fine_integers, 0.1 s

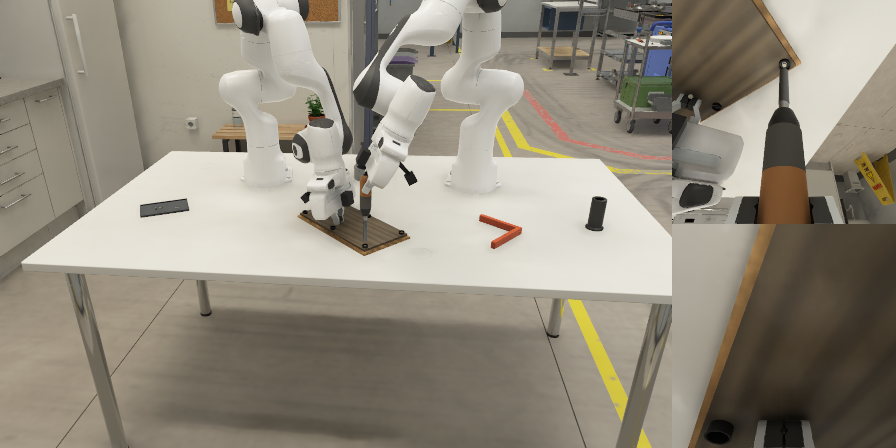R 424 -50 788, 6 15 -99, -94 34 0, 2. L 565 43 948, 9 -47 -88, 98 18 0, 30. Camera 1842 161 1439, -90 -14 -42, -14 99 -3
42356,-4961,78792,-17253,24647,1340,162,56453,4309,94835,17484,20889,-4405,3015

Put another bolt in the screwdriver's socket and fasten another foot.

42358,-4967,79092,-17267,24649,1394,0,56454,4326,94893,17485,20890,-4405,0
